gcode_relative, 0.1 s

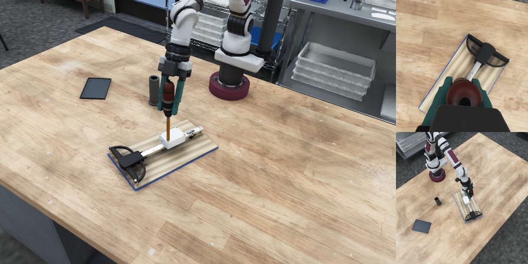R 474 6 949, 35 5 -93, 12 -99 0, 32. Camera 1030 378 1448, -68 -33 -66, -50 86 8

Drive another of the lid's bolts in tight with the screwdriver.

G91 G1 X0.4 Y-0.1 Z0.0 A0.1 B0.1 C0.4 S22.4
